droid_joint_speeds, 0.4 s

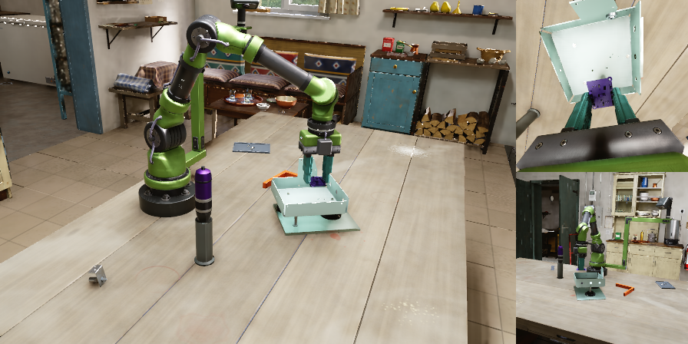R joints 11 23 25 97 -32 73 53, 420 63 914, 1 -1 -100, 82 57 0, 40. Camera 668 -895 1361, -36 84 -41, 91 41 4

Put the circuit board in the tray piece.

[0.01, 0.21, 0.03, 0.16, -0.04, -0.40, 0.27, 0.61]
